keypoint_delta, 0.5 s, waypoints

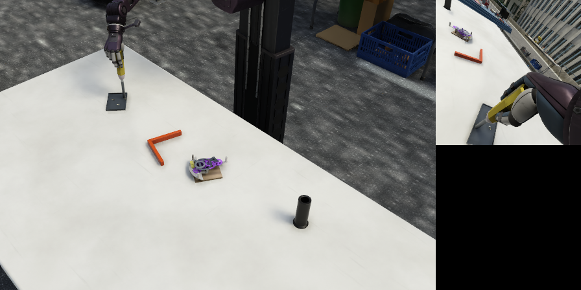R -372 992 1583, 6 99 -12, -13 -12 -98, 21, tips 12 13 104, 19 45 105, 5 47 105, -8 36 47, -18 35 42. Base. Camera 1164, 0 66 75, 100 -1 0

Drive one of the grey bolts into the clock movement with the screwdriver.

R505499469495498489500502519t501513498i500495498m500492496r500500500l500499501
